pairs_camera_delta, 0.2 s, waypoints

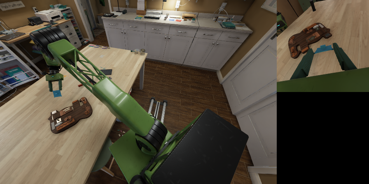R -695 -14 785, 19 97 -14, -97 18 -14, 61. Base. Camera 710, 0 -63 -78

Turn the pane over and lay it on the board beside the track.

position x=+1 y=+5 z=+7 grip=-4 | base forward=+0 left=+0 turn_left=+0.0
